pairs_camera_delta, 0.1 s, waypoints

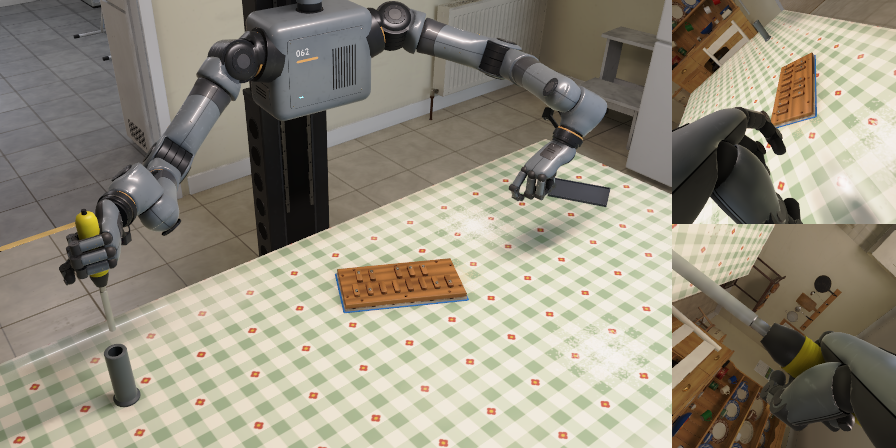R -428 68 1062, -75 39 -54, 66 41 -63, 0, tips 38 58 105, 24 37 70, 6 35 69, -13 33 63. L 441 -58 1557, 1 84 55, 81 -33 49, 30, tips 17 -15 108, 27 -78 109, 6 -44 75, -13 -41 66. Base. Camera 950, -2 -84 -55

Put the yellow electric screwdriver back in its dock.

R: position x=-6 y=+27 z=+15 rotation rx=+0.2 ry=-2.7 rz=-1.6 thumb thumb_x=-1 thumb_y=+3 thumb_z=-2 index index_x=-1 index_y=+8 index_z=-14 middle middle_x=+3 middle_y=+11 middle_z=-11 ring ring_x=+1 ring_y=+11 ring_z=-10 | L: position x=+0 y=+0 z=+0 rotation rx=+0.0 ry=-0.2 rz=-0.3 grip=+1 thumb thumb_x=+0 thumb_y=+0 thumb_z=+0 index index_x=+0 index_y=-1 index_z=+0 middle middle_x=+0 middle_y=+0 middle_z=+0 ring ring_x=+0 ring_y=+0 ring_z=-1 | base forward=+0 left=+0 turn_left=+0.0
